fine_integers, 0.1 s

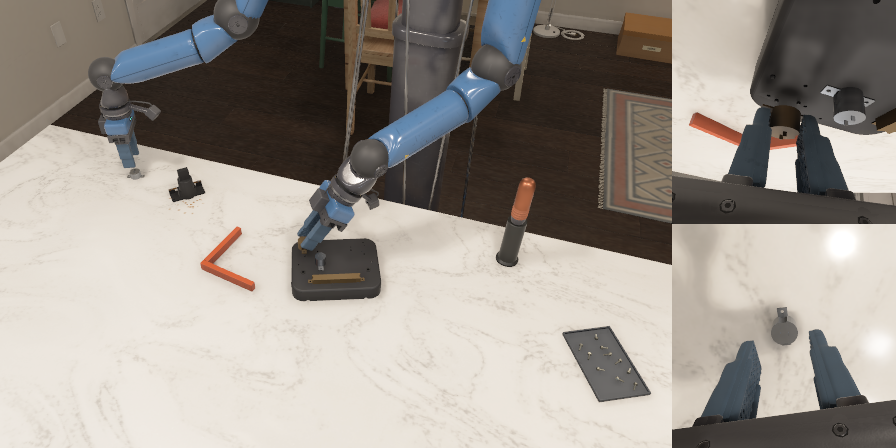R 348 -596 822, 0 0 -100, 87 50 0, 42. L 430 -65 825, 37 -45 -81, 77 64 0, 25. Base. Camera 1206 360 1674, -67 -31 -68, -42 91 0
34772,-59644,82186,15734,27181,30,4217,42955,-6480,82468,10906,23114,-3556,2461,0,0,0

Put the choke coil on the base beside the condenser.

34770,-59636,82191,15735,27181,30,4217,42967,-6490,82040,10905,23113,-3557,19,1,-4,-1
